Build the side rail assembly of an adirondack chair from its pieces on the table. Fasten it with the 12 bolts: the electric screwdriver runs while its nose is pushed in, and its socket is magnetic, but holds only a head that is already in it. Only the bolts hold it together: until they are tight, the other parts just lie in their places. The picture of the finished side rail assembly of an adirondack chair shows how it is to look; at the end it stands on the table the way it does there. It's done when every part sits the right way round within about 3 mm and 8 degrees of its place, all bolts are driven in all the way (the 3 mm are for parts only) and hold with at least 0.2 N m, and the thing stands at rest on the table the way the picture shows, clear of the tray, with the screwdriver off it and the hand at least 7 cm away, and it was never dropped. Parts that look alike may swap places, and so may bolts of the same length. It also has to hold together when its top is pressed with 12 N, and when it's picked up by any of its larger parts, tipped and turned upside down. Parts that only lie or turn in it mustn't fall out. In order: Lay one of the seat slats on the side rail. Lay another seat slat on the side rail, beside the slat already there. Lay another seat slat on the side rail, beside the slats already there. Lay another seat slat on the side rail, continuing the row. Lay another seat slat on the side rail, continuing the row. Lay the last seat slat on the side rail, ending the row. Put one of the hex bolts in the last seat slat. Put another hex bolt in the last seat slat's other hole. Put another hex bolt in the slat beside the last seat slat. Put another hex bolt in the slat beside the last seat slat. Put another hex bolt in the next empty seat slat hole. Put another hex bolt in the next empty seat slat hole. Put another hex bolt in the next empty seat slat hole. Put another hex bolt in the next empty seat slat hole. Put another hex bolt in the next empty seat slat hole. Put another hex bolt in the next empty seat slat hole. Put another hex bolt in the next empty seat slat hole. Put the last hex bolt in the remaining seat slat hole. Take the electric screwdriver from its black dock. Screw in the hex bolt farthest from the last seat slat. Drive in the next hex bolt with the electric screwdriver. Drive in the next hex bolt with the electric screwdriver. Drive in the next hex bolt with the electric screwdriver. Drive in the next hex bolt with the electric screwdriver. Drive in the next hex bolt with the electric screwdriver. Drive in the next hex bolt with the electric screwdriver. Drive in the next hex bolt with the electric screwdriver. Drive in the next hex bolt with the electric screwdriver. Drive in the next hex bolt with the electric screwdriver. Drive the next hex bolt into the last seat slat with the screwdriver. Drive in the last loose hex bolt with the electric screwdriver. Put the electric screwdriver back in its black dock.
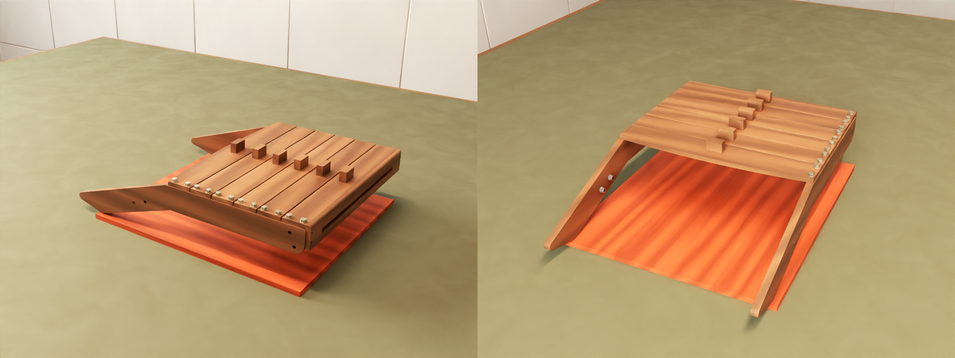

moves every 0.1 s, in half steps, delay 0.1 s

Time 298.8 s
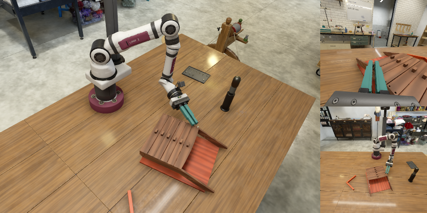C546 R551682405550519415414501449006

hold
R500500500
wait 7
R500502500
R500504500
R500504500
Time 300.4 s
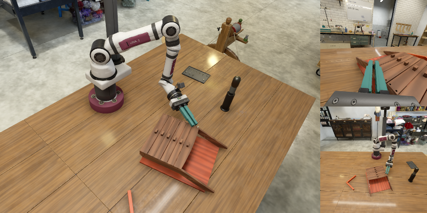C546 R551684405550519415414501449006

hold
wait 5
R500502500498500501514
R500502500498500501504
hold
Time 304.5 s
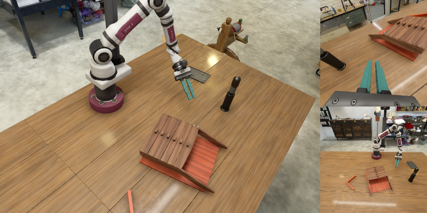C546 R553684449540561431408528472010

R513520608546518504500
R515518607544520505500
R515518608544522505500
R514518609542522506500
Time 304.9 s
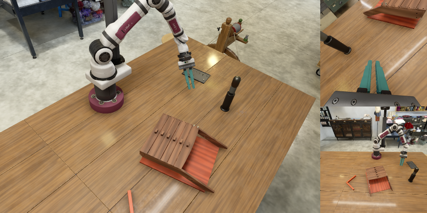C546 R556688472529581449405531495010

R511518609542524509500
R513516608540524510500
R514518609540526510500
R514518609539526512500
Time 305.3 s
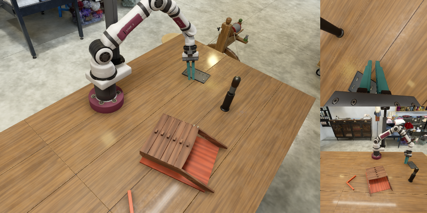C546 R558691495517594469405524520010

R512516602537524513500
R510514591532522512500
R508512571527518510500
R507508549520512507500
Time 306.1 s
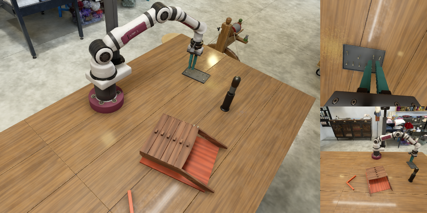C546 R561696523501600500412501547010

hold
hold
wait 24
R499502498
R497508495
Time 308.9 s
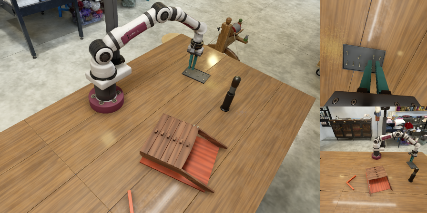C546 R562696523501600500412500547010

R496514489
R492522482
R491528480500498500500
R495526487
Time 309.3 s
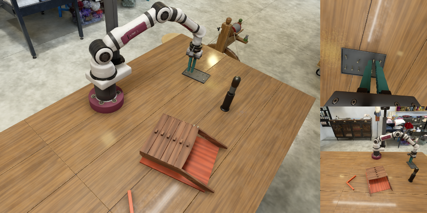C546 R560700520501600500412500547010

R496520493
R498512497
R500506500
hold
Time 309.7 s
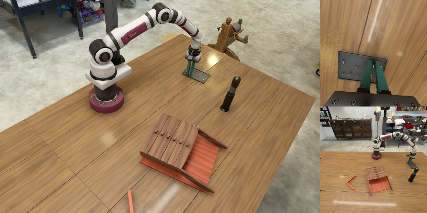C546 R560704518501600500412500547010

hold
R500500500500500500490
hold
hold
hold
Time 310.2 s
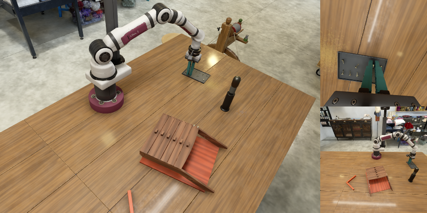C546 R560704518501600500412500547006

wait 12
R500498500
R501492497
R500484488496496498500
R498478471490492494500
R496474449482486492500
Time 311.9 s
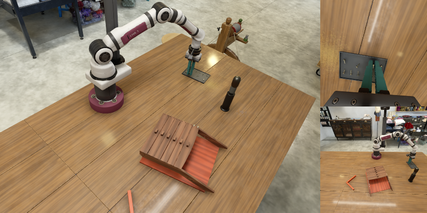C546 R560702517502600500411502546006

R494472425472480491500
R496472408465476487500
R495474395460472486500
R495474390456472488500
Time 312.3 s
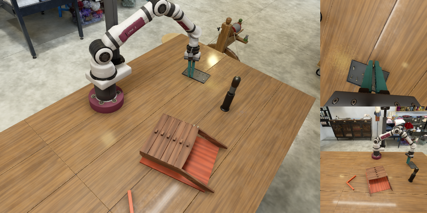C546 R559696503511598484406515531006

R496474392455474489500
R496474392453474490500
R495474390452474493500
R495474390452476493500
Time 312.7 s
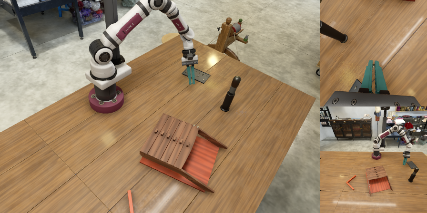C546 R558691480525587458404529504006

R495474390451478495500
R496474392450480496500
R496474392449480499500
R496476392449482499500
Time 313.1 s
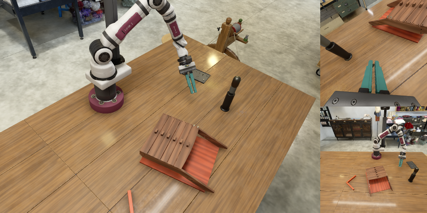C546 R557686460535571439406530481006

R495476390449484499500
R494474393448486502500
R495476395448488502500
R497482405453490502500
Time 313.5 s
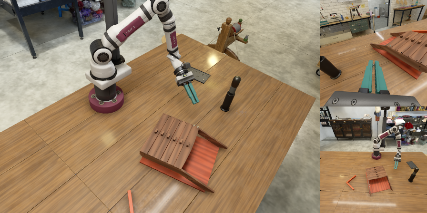C546 R556681434545543422411516457006

R496490424462494501500
R497498446473496501500
R498502469484498500500
R499504487
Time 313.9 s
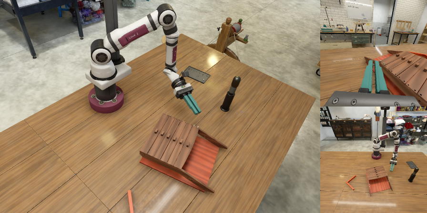C546 R555679417549522416413502450006

hold
R499502498498500501500
hold
R500500500
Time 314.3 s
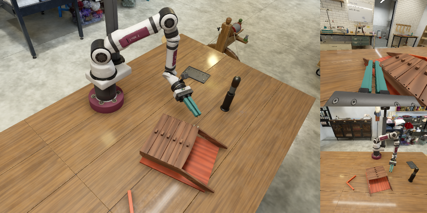C546 R555679416549519415414500450006

hold
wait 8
R496500498
R492500491
R487500482
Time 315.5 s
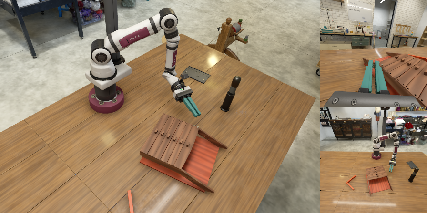C546 R555679415550519415414500450006

R482500476
R477500472
R477500472
R483504478
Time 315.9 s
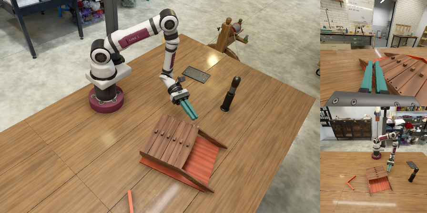C546 R550679410550519415414500449006

R488506484
R493508492
R496508498
R499508498
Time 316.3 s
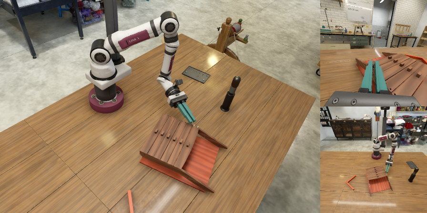C546 R548681407549518415414500450006

R502508499
R500506500
R500506500
R500504500
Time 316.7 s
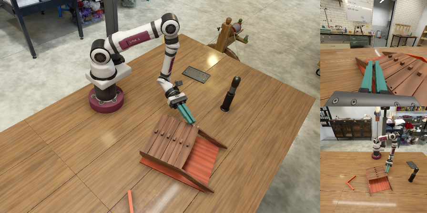C546 R548682407549518415414500450006

R500502500
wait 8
R500502500
hold
R500504500
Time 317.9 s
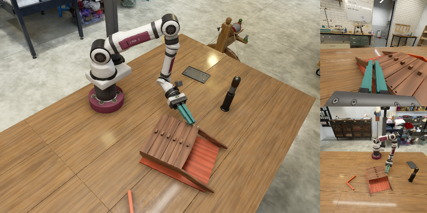C546 R548683407549519415414500450006

R500504500
R500504500
R500504500
hold
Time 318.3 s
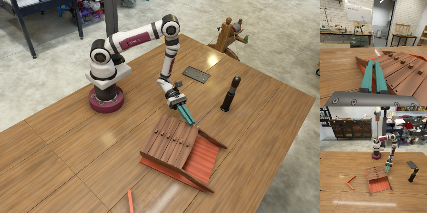C546 R548684407549519415414500450006

hold
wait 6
R500500500500500500514
R500500500500500500504
hold
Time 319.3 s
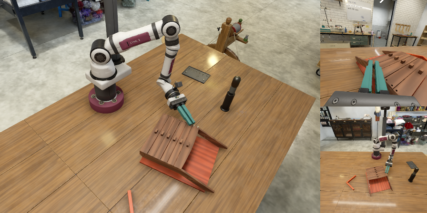C546 R548684407549519415414500450006

hold
hold
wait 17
R499500503
R497496506
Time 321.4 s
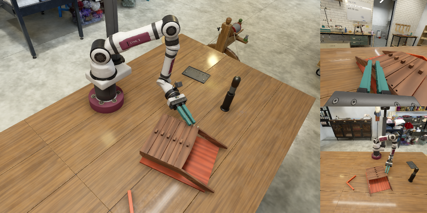C546 R548684407549519415414500450010

R494490513502502496500
R494486522504504491500
R497484536508510482500
R503486549513520470500
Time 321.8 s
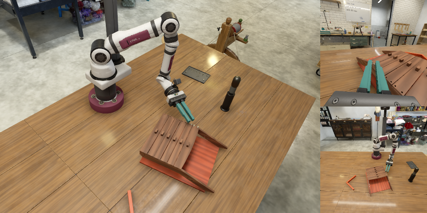C546 R547682411548518414413505452010

R507492561518528455500
R512502569525532442500
R515510572526534437500
R516512573528538436500
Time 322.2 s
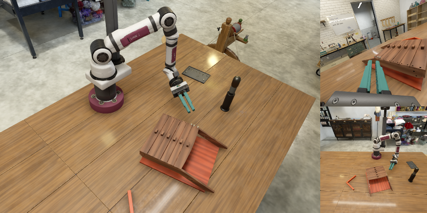C546 R549680424536516408414543474010

R516512576527538434500
R516512576527536434500
R514512573527536434500
R515512572527538434500
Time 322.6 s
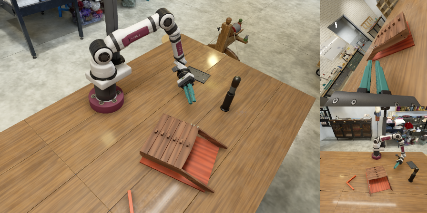C546 R552682438520521404437578504010

R517512571528540436500
R517514571528540436500
R516512573526540437500
R516512573527542439500
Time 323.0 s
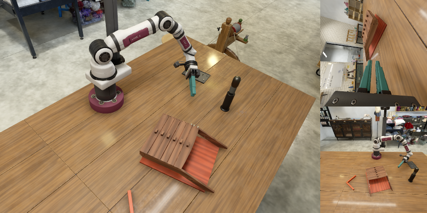C546 R555685456503536407493593535010

R515512572527544439500
R515514572528546440500
R516514573529548442500
R518514572530550444500
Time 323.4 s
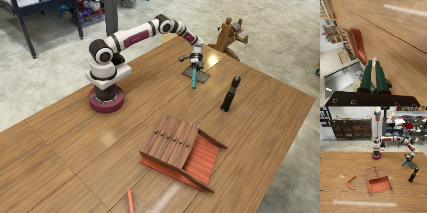C546 R558687472493555417546576546010

R518512572531552446500
R519510574531552450500
R518510577532556452500
R518512577534558455500
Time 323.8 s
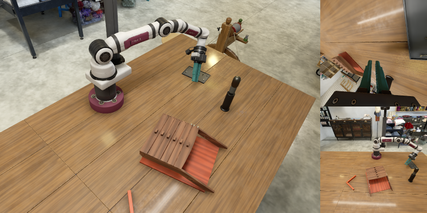C546 R561690488490575435585540533010

R519512579536558459500
R519512579538560462500
R522512579540562466500
R522514579543564471500
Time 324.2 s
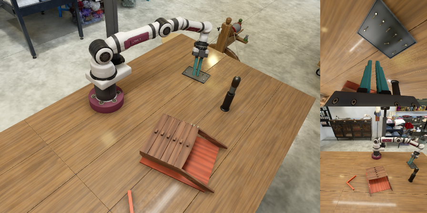C546 R564693505491592461600508497010

R519514574542560476500
R517510566538554481500
R515508551532542487500
R513504534523528492500
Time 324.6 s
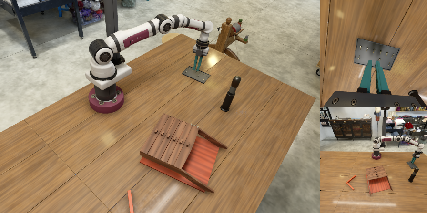C546 R567696521496599490590499457010

R508502518515516494500
hold
hold
R502500499
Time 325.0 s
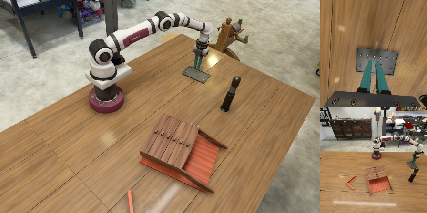C546 R568696524499600499585500448010

hold
hold
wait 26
R503504505500502500500
R505512509500504500500
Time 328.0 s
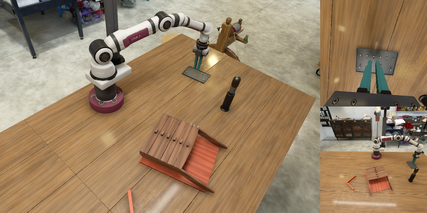C546 R568696524499600500586500448010

R508522514500504500500
R511528519500504500500
R509526516500504500500
R505522509
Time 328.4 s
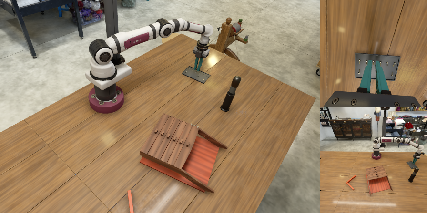C546 R570700527499600499584500446010

R502516503
R501508502
hold
hold
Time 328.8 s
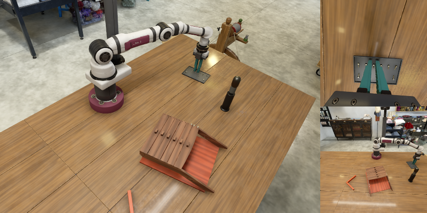C546 R570704528499600499583500445010

R502500499500500500490
hold
hold
hold
hold
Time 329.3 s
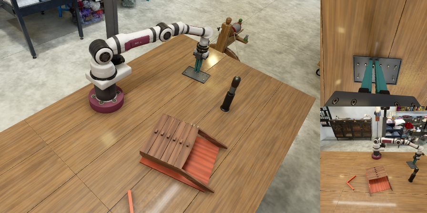C546 R571704528499600499583500445006

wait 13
R500496500
R499490498498498501500
R498484488492490502500
R494480473486478503500
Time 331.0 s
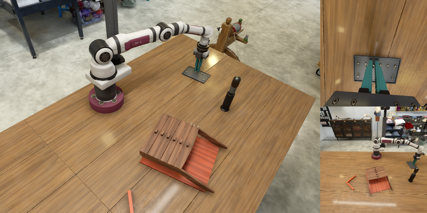C546 R570702528499600498584500446006

R489478453475464509500
R487478436466452513500
R483480425460442518500
R481482419458436524500
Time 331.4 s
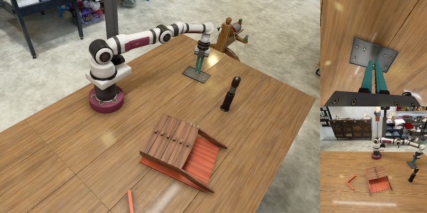C546 R569698517496598478596498474006

R480484417457436529500
R483482418457438534500
R483482418460440539500
R481484419462440542500
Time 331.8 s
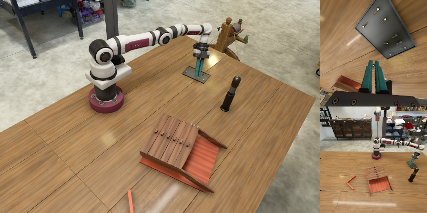C546 R566694500494585448596519519006

R482484420464440546500
R483482422465442548500
R483482425467444551500
R483484425466446554500
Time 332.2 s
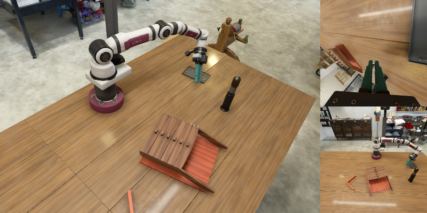C546 R563690483496567426568556547006

R484484427467450555500
R485484426469452559500
R485484426470454561500
R485484426468454562500
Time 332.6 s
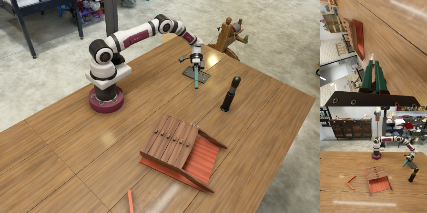C546 R560687467502548412519586548006

R486484427469456563500
R486484427469458563500
R485482428470460565500
R486482430470460565500
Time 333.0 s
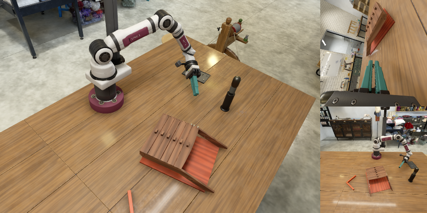C546 R558683452514532406464590525006

R487484432470462565500
R486486430469462566500
R487486429469464566500
R486486427469464566500
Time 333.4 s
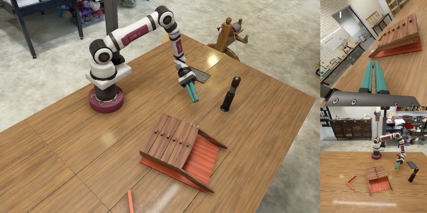C546 R556680439527522406427568495006

R487486429468464564500
R488488433469466563500
R488494442473472554500
R490500455480478541500
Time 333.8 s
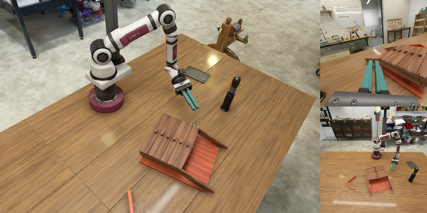C546 R553678423544518412410517459006

R493504472487486526500
R496506484494492513500
hold
hold
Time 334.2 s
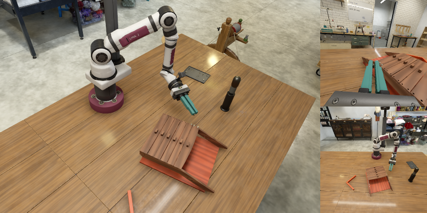C546 R552679418549519415414499450006

hold
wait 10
R497500495
R492500491
R487502485
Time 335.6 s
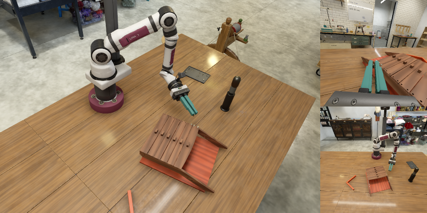C546 R551679417549519415414498450006

R482502476
R477502472
R476502470
R480504477
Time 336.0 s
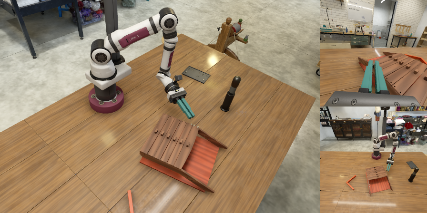C546 R547679412550519415414499449006

R487506485
R493508492
R498508497
R499508498
